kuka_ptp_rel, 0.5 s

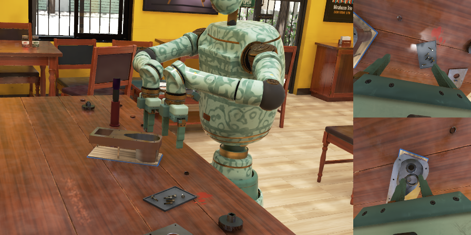R joints 85 -6 -86 75 112 -113 117, 453 98 890, 0 0 -100, 0 100 0, 33. L joints 76 64 -66 108 121 -118 82, 464 338 932, 0 0 -100, 1 100 0, 110. Torso joints 291. Base. Camera 1061 1613 1423, -41 -87 -29, -91 41 8

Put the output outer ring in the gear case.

R: PTP_REL {A1 -1.16, A2 -0.10, A3 -0.40, A4 -0.58, A5 -1.58, A6 1.01, A7 -0.91}
R: GRIP(23.7)
